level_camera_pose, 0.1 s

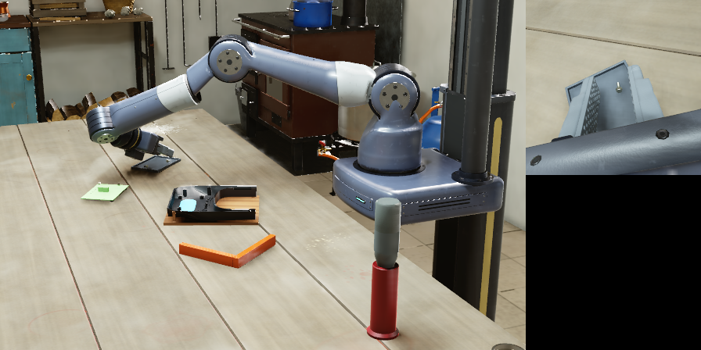R -254 568 1996, 52 48 71, 80 1 -60, 30. Base. Camera 604, 0 30 95, 100 1 0
R436642749552548571580501440030 B500500500

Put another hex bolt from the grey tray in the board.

R437643750553546571580500440030
